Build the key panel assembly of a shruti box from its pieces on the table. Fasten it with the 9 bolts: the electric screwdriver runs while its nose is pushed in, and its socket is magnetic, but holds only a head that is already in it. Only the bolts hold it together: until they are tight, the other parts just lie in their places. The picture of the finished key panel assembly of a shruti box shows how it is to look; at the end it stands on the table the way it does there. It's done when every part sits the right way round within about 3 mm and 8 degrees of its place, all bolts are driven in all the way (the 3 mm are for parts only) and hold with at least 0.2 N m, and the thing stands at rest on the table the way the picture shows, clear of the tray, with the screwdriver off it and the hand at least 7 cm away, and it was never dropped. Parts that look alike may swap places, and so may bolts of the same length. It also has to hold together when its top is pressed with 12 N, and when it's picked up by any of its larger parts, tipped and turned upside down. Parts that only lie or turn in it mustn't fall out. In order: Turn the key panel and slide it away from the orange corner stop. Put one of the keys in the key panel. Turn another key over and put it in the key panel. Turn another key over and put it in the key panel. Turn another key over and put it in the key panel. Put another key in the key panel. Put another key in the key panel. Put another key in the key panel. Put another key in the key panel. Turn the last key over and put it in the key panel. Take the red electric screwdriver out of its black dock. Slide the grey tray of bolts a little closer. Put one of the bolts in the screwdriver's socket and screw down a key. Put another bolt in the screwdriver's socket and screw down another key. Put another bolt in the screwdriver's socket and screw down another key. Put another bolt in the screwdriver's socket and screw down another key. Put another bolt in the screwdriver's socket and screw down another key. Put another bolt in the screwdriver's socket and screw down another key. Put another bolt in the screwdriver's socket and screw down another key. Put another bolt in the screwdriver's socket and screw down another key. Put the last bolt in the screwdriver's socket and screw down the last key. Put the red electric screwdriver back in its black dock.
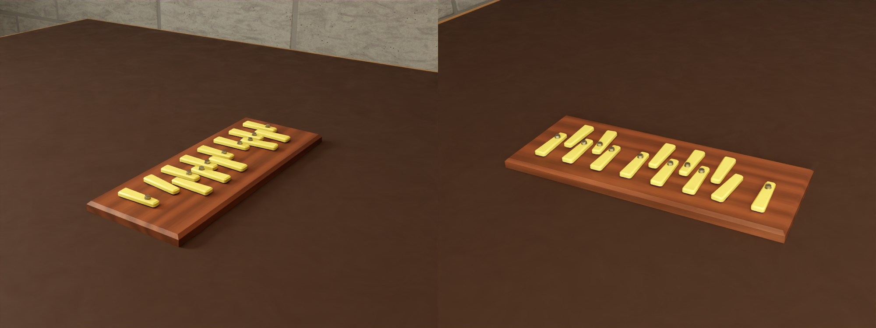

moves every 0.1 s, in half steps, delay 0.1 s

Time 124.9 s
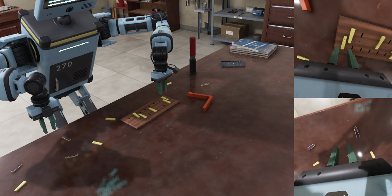C528 R385658485499600500572500570026e309596485 L506669574500600500430500429026e510594648

R451506458500480500500e455500517
R439508446500476500500
R431508438500474500500
R428510435500472500500
R425510434500470500500
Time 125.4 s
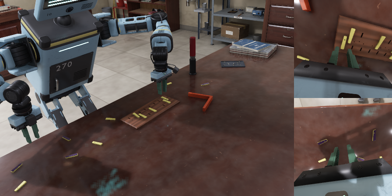C528 R370660472500600500556500583026e297597490 L506669574500600500430500429026e510595648

R431510440500472500500
R440508448500476500500
R456506462498482501500
R473504477498490501500
R489502489500496500500
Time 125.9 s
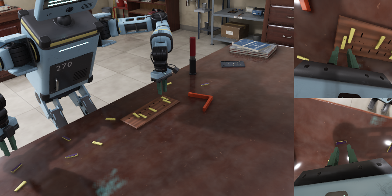C528 R354662458500600500537500593026e288599496 L506669574500600500430500429026e510595648

R496500495500498500500
Re502492499
R500500500
hold
hold
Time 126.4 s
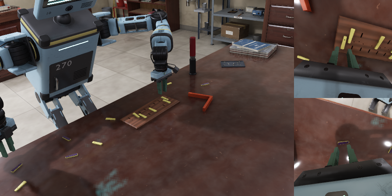C528 R353662457500600500535500594026e287598496 L507669574500600500430500429026e510594648

hold
hold
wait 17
R500502500500494500500
R502506501500486500500
R502510501500470500500
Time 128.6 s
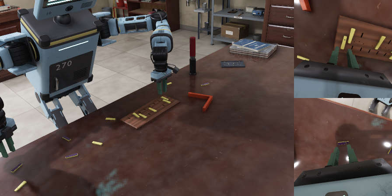C528 R353663457500600500533500595026e287598496 L506669574500600500430500429026e510594648

R504516501500452500500
R507520502500438500500
R507524502500428500500
R507528502500420500500
R507528504500420500500
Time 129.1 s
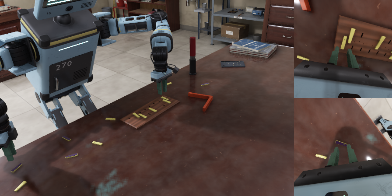C528 R355667458500600500486500599026e289599495 L506669574500600500430500429026e510594648

R507526504500420500500
R509526504500418500500
R509526504500426500500e510498493
R507528502500436500500
R504526501500454500500
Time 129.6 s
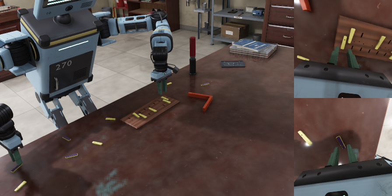C528 R357675459499600500419499559026e291600493 L506669574500600500430500429026e510594648

R501524502500472500500
R500516500499486498500
R500512500
hold
R502502501500500500474
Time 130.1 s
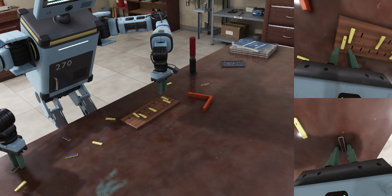C528 R357680459500600500409500542026e292601493 L506669574500600500430500429026e510594648

hold
hold
hold
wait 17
R498500501
R498494501 L499498496498502499500
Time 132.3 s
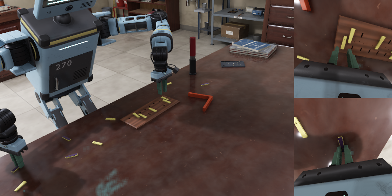C528 R358680459500600500409500542010e293601493 L506669574500600500430500429026e510594648

R500484500 L495494491495508495500
R504468501 L491484482490516493500
R509456504502502499500 L486476471484526488500
R522452511506504498500 L480468460479536483500
R538454523510504497500 L474460453474544482500
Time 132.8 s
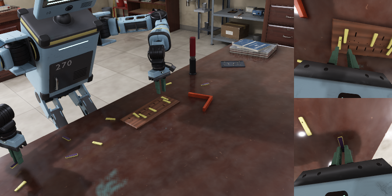C528 R358674460500600501409500542010e292600493 L505666570505600492422499438026e510592648

R557456534513506494500 L471456448471546485500
R573460540514508492500e538486479 L469458448468546488500
R581464544516510491500 L469458448466546491500
R582466548518510491500 L466458447467548493500
R582466550520510490500 L465458448465548495500
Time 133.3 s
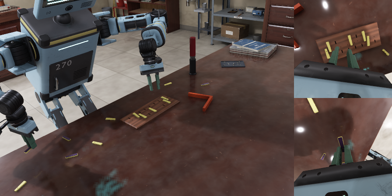C528 R372663468505599511412500547010e300597489 L497656557510593465404499472026e510591651

R587464550520510488500e547490481 L463456450465546500500
R587464552519510486500 L464456454463546502500e500510515
R587462552521510486500e546494485 L465458456462544506500
R589462550526510480500 L468462461461542509500e501522512
R587466552531510479500 L471474471460538513500
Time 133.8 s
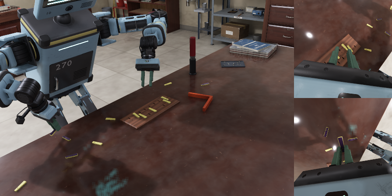C528 R398652483519594529417500556010e313594484 L487642542486573434402500521026e510594654

R589454550536510471500 L476466474457534516500
R585460551539508468500 L478478479458532520500
R587456550542508465500 L480476481458532522500
R589454550544510465500 L481476483459532526500
R590454547544510463500e533534499 L479474485460532528500
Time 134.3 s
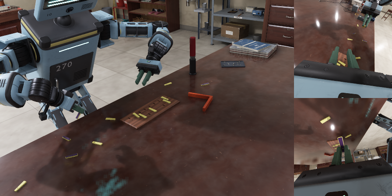C528 R422641497544571555422499563010e323599482 L480635536453540421414499551026e509611656

R590456547541510461500 L477476486463530529500
R588456548541510461500 L479480483470524525500
R584460549541510461500 L474490482479520521500
R579458544536508465500 L471490479487512512500
R572464542531508469500 L470496475495506505500
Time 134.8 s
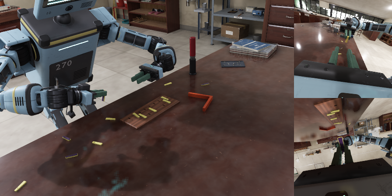C528 R447628511567526570428499569010e334612482 L475629531429503429429500571026e503630646

R558476538523506477500e543546513 L475500476
R544486529513504486500 L478502479500500500500
R529492521506502492500 L484502486
R516496514 L489498491
L495500495
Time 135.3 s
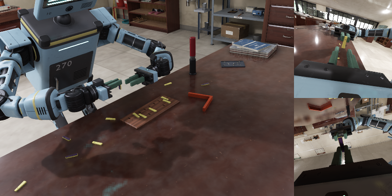C528 R461622520572500569431499572010e345623485 L468629525428500431431500572026e502633640

hold
hold
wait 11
L498500499
L493500496
L487500489
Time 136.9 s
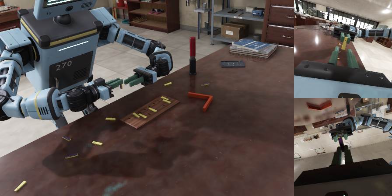C528 R462622520572500569431499572010e345623485 L467629525428500431431500572026e502633639

L481502485
L479502483
L481502485
L486500487
L492500492
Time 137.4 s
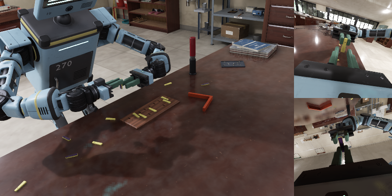C528 R462622520572500569431499572010e345623485 L463629521428500431431500572026e501634636

L497500497
hold
L500500500500500500474
hold
hold
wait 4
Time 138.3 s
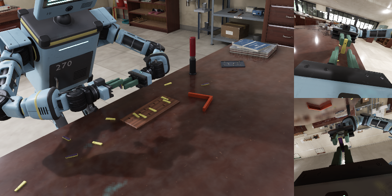C528 R462622520572500569431499572010e345623485 L462629520428500431431500572023e500634635

hold
hold
hold
R500500500 L500500500
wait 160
L500500500500500500526
hold
